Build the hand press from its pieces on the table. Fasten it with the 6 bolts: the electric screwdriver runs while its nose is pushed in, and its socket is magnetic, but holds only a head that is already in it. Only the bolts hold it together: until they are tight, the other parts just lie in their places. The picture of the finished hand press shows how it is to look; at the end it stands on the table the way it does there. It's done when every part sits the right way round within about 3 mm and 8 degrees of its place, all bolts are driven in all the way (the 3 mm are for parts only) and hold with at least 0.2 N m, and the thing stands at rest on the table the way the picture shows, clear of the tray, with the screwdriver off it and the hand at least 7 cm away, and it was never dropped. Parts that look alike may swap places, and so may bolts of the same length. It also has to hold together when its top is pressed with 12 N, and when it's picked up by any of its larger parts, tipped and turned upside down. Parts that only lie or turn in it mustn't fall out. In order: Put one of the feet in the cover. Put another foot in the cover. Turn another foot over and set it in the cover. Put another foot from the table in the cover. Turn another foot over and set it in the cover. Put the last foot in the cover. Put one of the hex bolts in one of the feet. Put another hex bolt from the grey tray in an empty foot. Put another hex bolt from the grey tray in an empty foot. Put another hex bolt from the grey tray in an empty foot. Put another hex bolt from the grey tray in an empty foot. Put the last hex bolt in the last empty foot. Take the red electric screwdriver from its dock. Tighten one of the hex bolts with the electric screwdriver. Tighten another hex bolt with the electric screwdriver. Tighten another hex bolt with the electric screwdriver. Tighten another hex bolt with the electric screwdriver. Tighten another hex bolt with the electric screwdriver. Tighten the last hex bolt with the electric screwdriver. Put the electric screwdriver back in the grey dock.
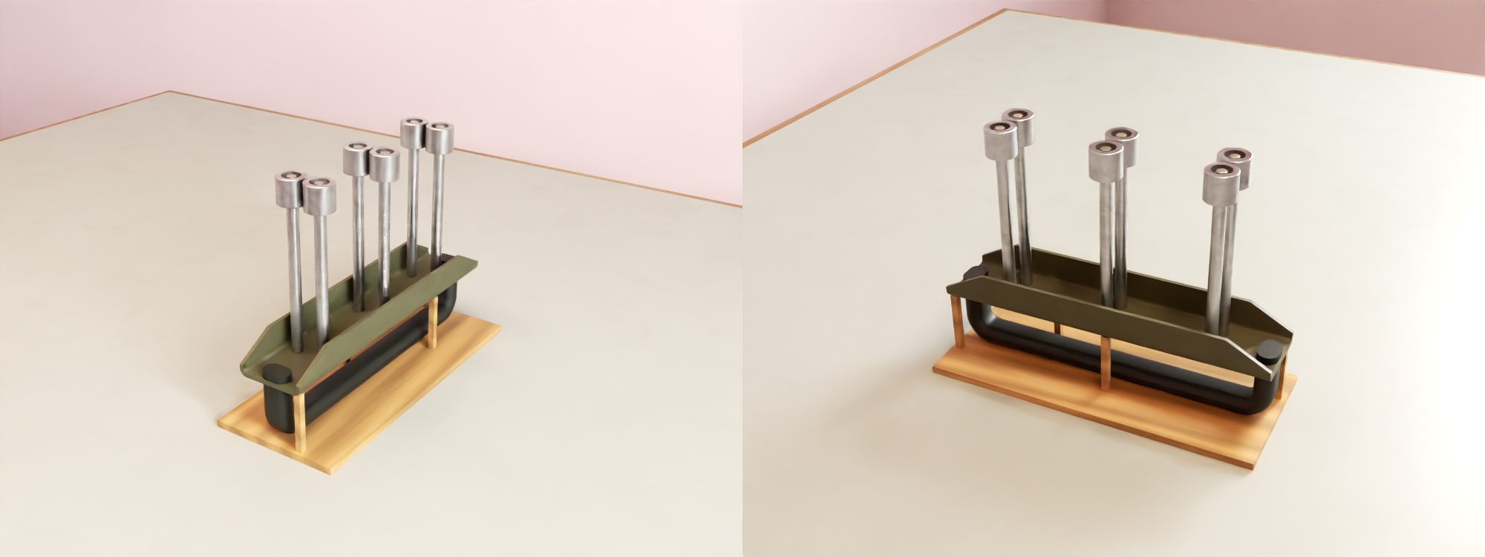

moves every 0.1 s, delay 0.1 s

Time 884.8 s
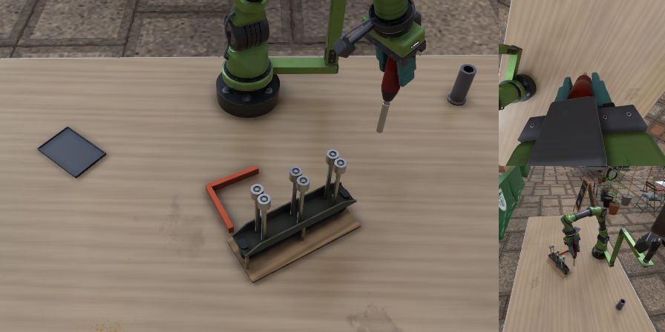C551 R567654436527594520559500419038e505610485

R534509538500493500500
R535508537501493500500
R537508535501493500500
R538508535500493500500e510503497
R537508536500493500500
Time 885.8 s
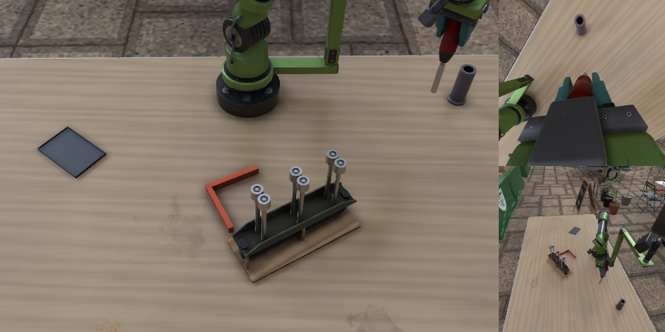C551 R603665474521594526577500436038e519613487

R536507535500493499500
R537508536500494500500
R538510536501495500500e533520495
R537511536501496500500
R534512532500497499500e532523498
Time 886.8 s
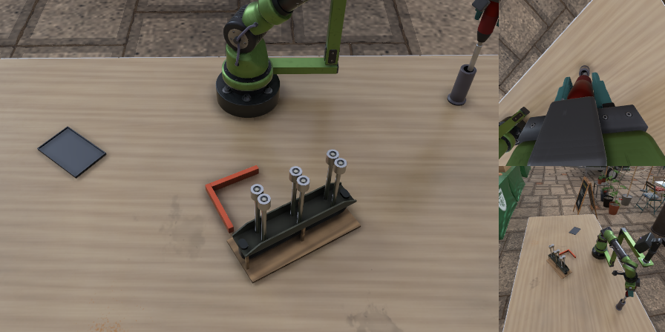C551 R632676503519594528584499446038e544629486

R499506500
R499511500
R500516500
R501521499
R501524499e502505493
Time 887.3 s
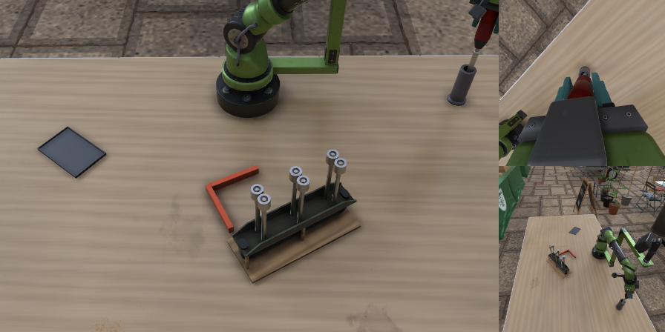C551 R632683503519594528584499446038e544629485

R501525499
R500524500
R499522501
R499519500
R499514501
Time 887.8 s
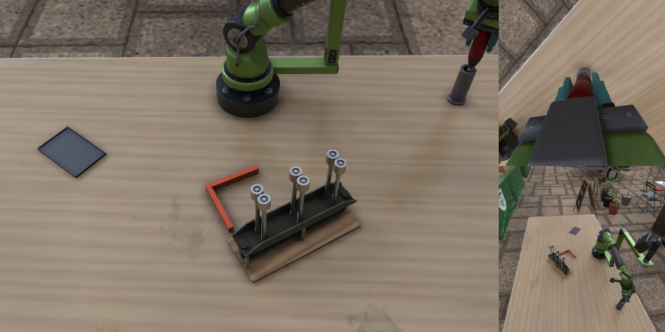C551 R632696503519594528584500446038e545631483

R500511500
R500507500
R500505500
R501504500
R501503500
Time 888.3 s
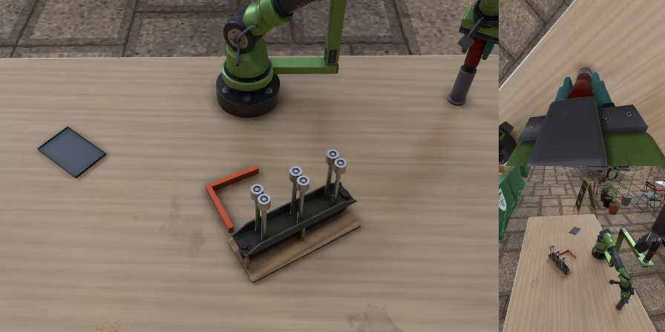C551 R632700503518594528584500446038e545632484

hold
hold
R502501500
hold
R502502500500500499518
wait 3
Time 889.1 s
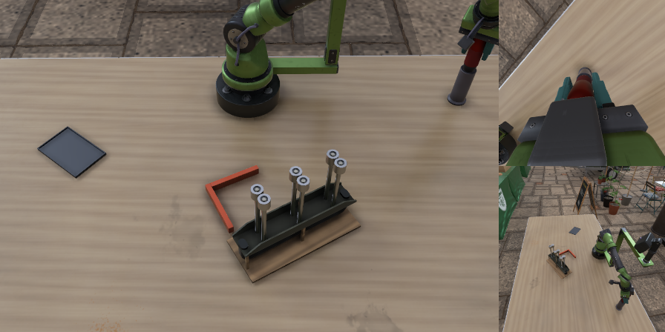C551 R632701503518594528584500446047e546632484

hold
hold
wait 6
R500499499
R499495498
R497489497
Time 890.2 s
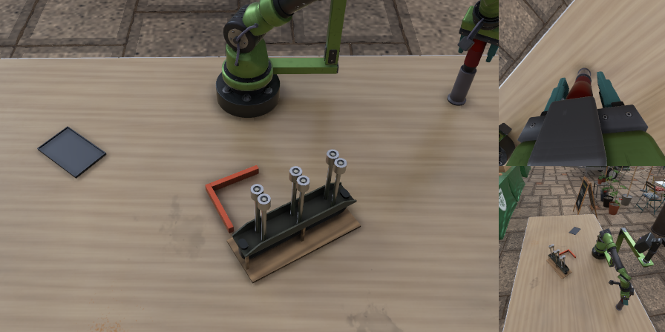C551 R632701503518594528584500446056e545632484

R495482495
R494475493
R493469490
R492467489
R493469489
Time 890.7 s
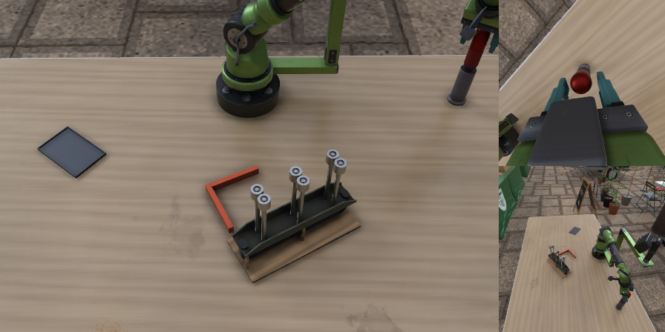C551 R629686498519594528584499446056e540627484

R495472490
R495477492
R496482495
R498488497
R499493498
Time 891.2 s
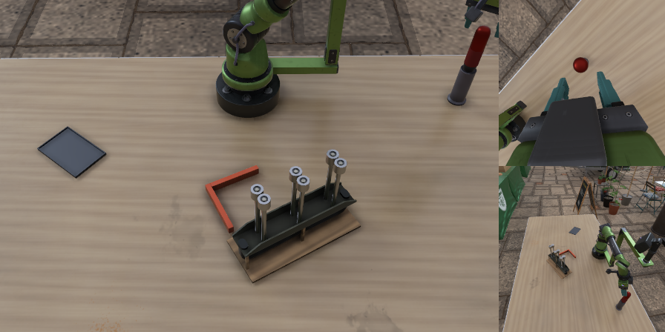C551 R627675495519594528584499446056e538625484

hold
hold
hold
hold
hold
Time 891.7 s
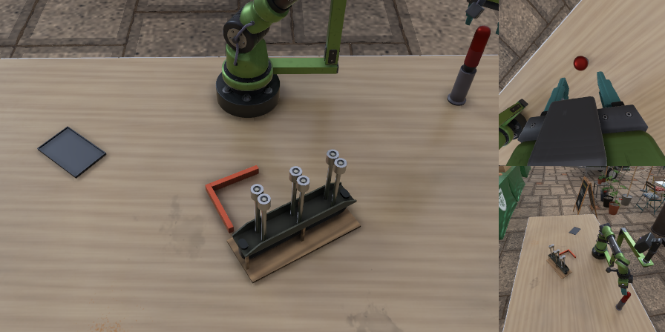C551 R626674495519594528584500446056e538625484

hold
hold
hold
hold
hold
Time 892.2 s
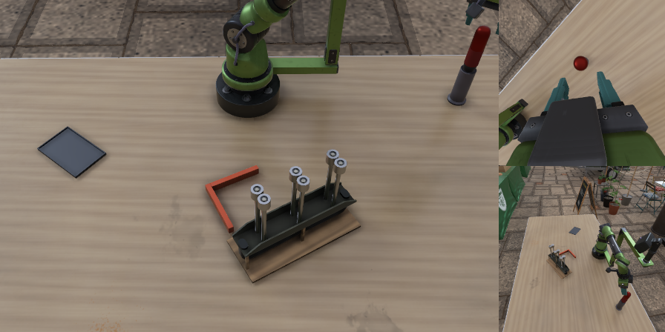C551 R626674495519594528584500446056e538625484

done
